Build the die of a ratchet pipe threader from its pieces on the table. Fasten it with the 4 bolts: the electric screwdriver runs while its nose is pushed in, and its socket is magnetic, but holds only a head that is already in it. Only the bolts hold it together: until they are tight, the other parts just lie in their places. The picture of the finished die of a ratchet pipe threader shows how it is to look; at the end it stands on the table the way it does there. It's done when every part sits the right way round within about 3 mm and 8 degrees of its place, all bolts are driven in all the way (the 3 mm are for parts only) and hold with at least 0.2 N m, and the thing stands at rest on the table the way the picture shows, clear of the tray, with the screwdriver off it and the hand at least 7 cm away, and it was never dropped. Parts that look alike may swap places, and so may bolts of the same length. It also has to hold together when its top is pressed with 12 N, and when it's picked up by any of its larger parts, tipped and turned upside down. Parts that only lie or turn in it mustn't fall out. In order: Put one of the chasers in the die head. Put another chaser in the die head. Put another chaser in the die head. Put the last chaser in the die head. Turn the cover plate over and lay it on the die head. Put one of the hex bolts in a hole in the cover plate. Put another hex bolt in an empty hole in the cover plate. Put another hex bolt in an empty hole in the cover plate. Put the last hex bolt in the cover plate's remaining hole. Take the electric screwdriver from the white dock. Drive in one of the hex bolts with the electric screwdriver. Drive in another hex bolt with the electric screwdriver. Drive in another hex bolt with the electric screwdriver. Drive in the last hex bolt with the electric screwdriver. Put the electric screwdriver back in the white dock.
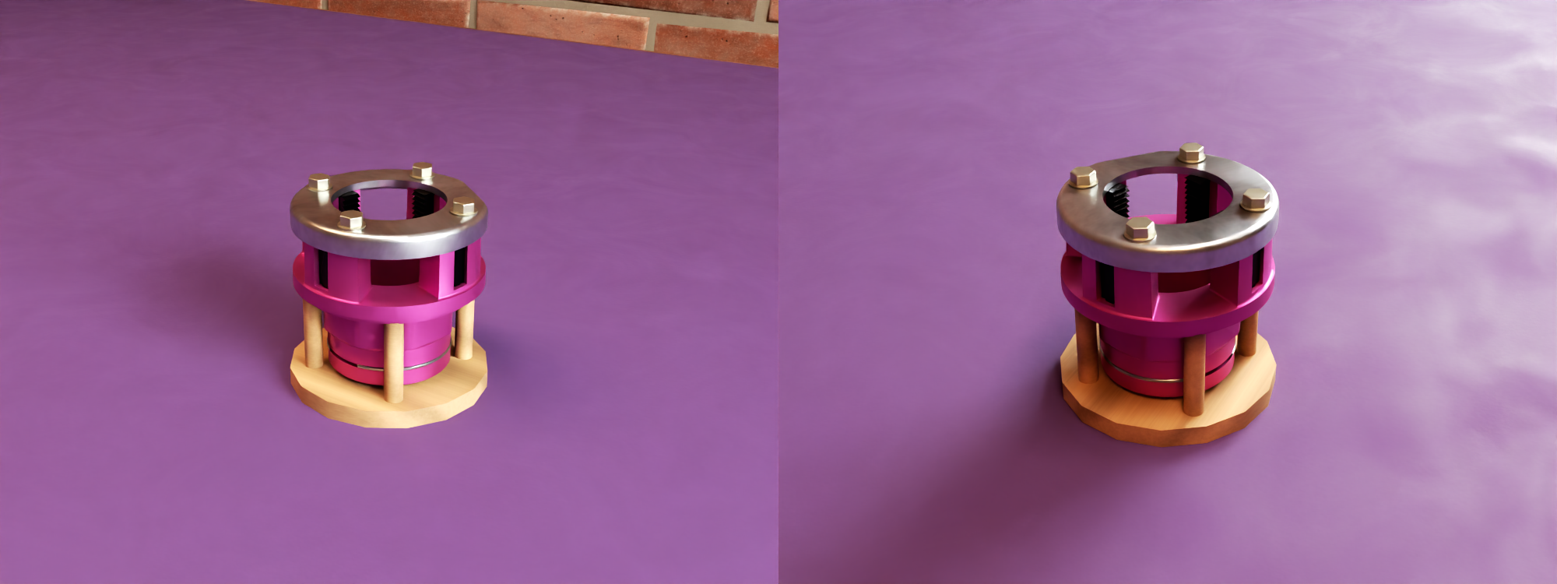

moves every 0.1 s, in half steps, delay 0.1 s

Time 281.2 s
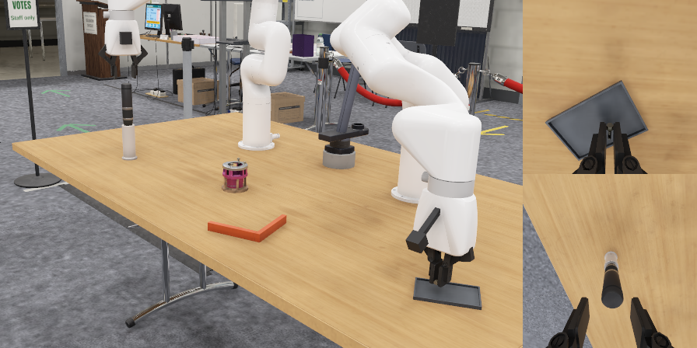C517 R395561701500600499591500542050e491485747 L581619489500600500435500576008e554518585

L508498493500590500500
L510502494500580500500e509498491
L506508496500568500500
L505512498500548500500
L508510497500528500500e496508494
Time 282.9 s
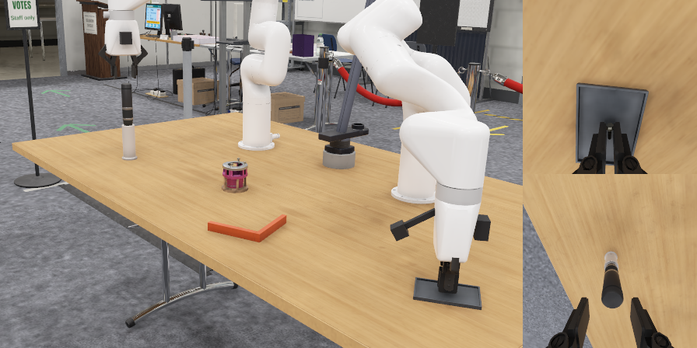C517 R395561701500600499591500542050e491485747 L584621487500600500518500598008e557517581

L499504502
hold
L500504500
hold
L500504500
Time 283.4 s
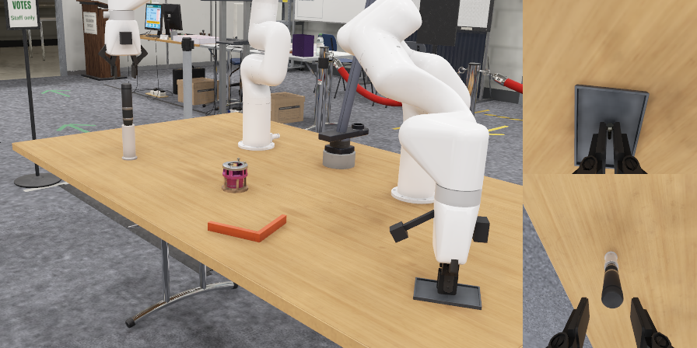C517 R395561701500600499591500542050e491485747 L584622487501600500518500598008e557517581

hold
L500500500
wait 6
L500500500500500500514
L500500500500500500507
hold
hold
hold
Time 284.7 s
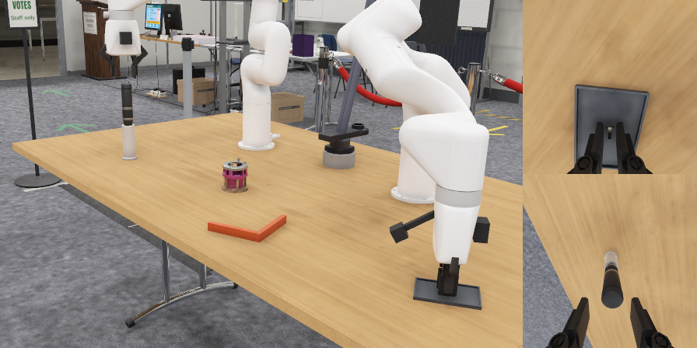C517 R395561701500600499591500542050e491485747 L584622487500600500518500598015e557517581

hold
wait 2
L500498500500500500509
L500492500
L500484500
L500478500
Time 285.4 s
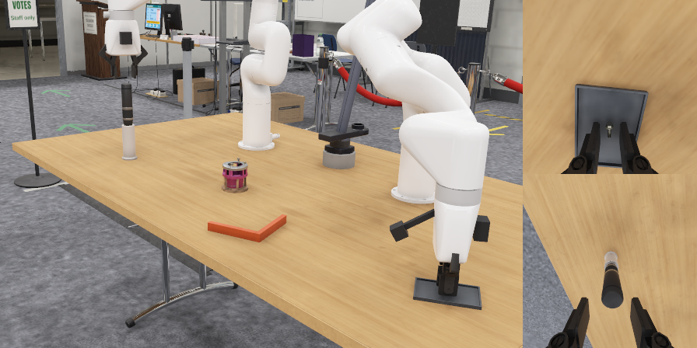C517 R395561701500600499591500542050e491485747 L584621487500600500518500598025e557517581

L500476500
L500478500
L500486500
L497494501
L500498500
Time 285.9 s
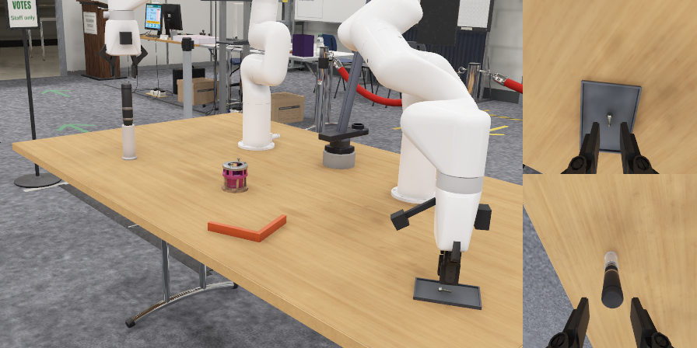C517 R395561701500600499591500542050e491485747 L584616488500600500518500598024e558515583

hold
hold
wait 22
L498498499499498497500
L493494501498496490500
L488492503497492474500
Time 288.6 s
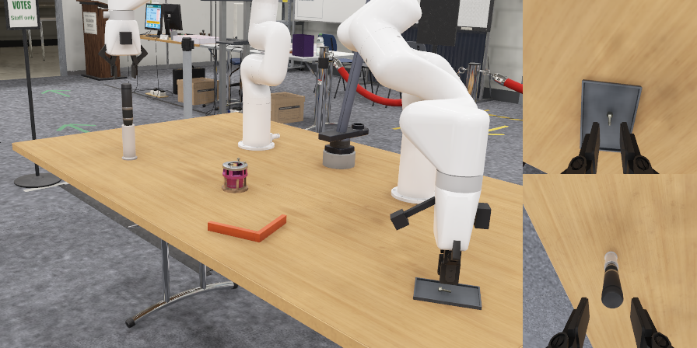C517 R395561701500600499591500542050e491485747 L584616487502600499517500599024e557515583

L488490503494490453500
L488490503492494434500
L491490500488502419500
L495496502487508416500
L497504501490508429500
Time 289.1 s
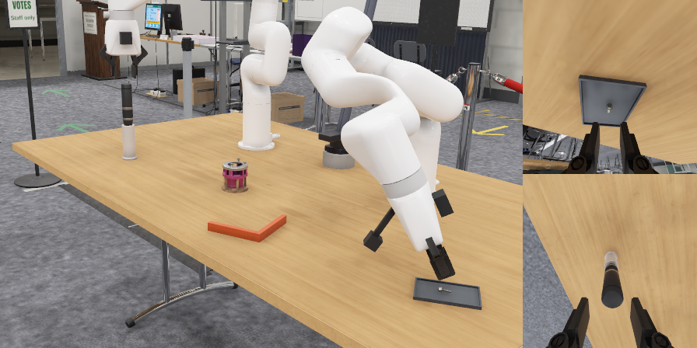C517 R395561701500600499591500542050e491485747 L581613488554584492514500599024e540530594

L500510500492506447500
R500500500 L500514500495504469500
L499512502
L504502500500500496500
R500500500 L500502500501500498500
